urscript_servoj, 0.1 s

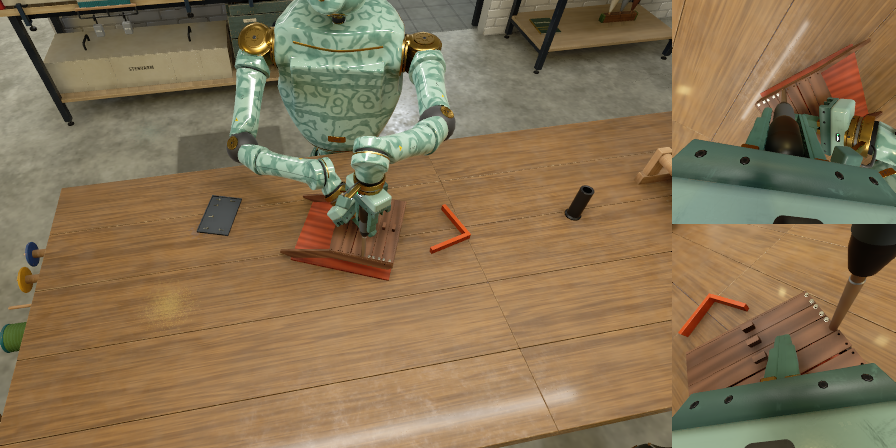R joints 67 7 -63 86 -147 64 -16, 573 134 92, 34 69 -64, 90 -44 0, 0. L joints 99 11 -63 55 124 -140 -136, 642 118 214, 1 0 -100, -76 -65 0, 34. Torso joints 227. Base. Camera 1370 120 1068, -64 -6 -77, -10 99 0
servoj([1.1663, 0.1298, -1.1079, 1.4997, -2.5607, 1.1103, -0.2827]) # right
rq_move(255) # right
servoj([1.7289, 0.1884, -1.0914, 0.9621, 2.1667, -2.4400, -2.3732]) # left
rq_move(176) # left
set_torso([0.227])
set_base([0.000, 0.000, 0.0000])

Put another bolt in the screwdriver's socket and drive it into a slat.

servoj([1.1674, 0.1287, -1.1078, 1.4971, -2.5598, 1.1101, -0.2840]) # right
rq_move(246) # right
servoj([1.7190, 0.1875, -1.0903, 0.9582, 2.1601, -2.4348, -2.3804]) # left
rq_move(255) # left
set_base([0.000, 0.000, -0.0006])
